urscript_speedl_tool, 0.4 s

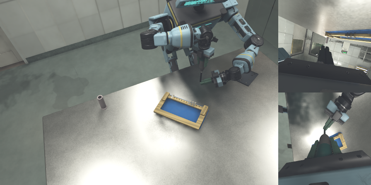R 275 935 1014, 0 100 -5, 71 -4 -71, 36. L 287 1101 1006, -95 31 2, -2 0 -100, 2. Base. Camera 1197, -9 75 66, 99 12 0

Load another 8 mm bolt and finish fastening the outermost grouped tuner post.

speedl(in_tool([-0.014, 0.012, 0.000, 0.09, 0.08, 0.81]), a=5) # right
rq_move(255) # right
speedl(in_tool([0.000, 0.000, 0.000, 0.00, 0.00, 0.00]), a=5) # left
rq_move(255) # left
set_base([0.000, 0.000, 0.000])
